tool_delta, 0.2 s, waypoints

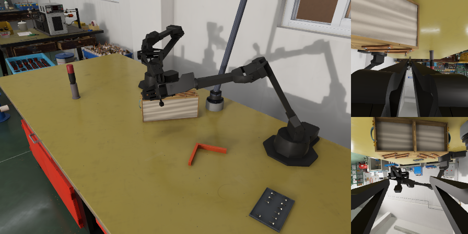R -107 442 1325, 33 32 -89, 94 2 35, 66. L -112 494 1048, -48 47 74, -85 -2 -53, 6. Camera 664, 0 50 86, 100 -1 0

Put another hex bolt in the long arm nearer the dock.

R500500500500499500500 L487504546506489499494
